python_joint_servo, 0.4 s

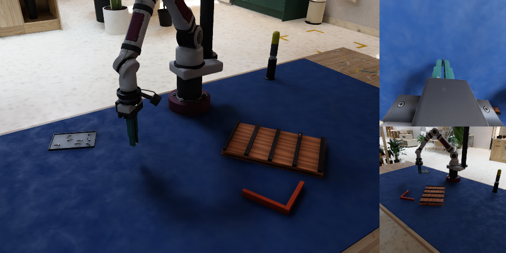R joints 57 36 106 -11 44 72, 219 -333 71, 1 0 -100, -63 78 -1, 6. Camera 1036 -634 653, -72 45 -53, 52 85 1
arm.servo_j([0.993, 0.626, 1.851, -0.193, 0.765, 1.265])
arm.gripper.move(0.006)

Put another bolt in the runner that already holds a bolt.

arm.servo_j([0.881, 0.620, 1.881, 0.136, 0.832, 0.877])
arm.gripper.move(0.000)
